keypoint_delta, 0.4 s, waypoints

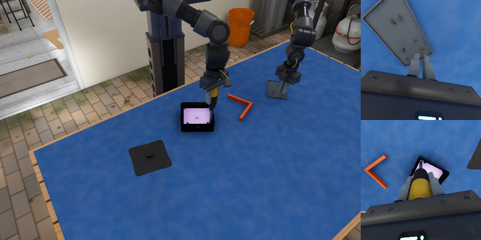R 118 693 833, 0 100 1, -77 0 -63, 36. L 500 830 1056, -2 100 -2, 56 -1 -83, 10. Base. Camera 873, -1 70 72, 100 2 0

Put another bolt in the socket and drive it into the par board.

R500499500472499478527499523 L503502497508501504500500510 B500500500
